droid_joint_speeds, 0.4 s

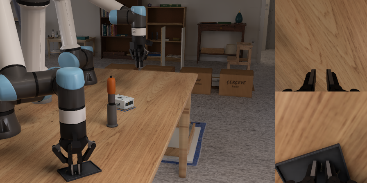R joints -45 16 124 141 90 15, 486 -655 28, 0 1 -100, -87 -49 0, 12. L joints 4 -7 124 116 90 64, 446 260 171, 1 1 -100, 87 -50 1, 18. Camera 910 -1527 524, -25 93 -27, 97 26 0

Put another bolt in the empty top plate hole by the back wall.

[0.01, -0.05, 0.06, 0.01, 0.00, 0.01, 0.86, 0.00, 0.00, 0.00, 0.00, 0.00, 0.00, 0.79]
